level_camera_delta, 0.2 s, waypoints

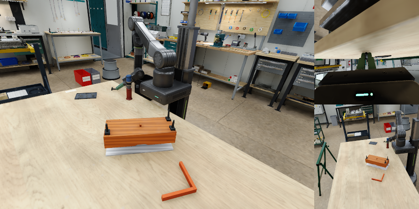R -298 537 1241, -79 57 -23, 28 0 -96, 7. Base. Camera 552, 3 48 88, 100 -7 0

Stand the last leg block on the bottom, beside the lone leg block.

R500502500500500499493 B500500500
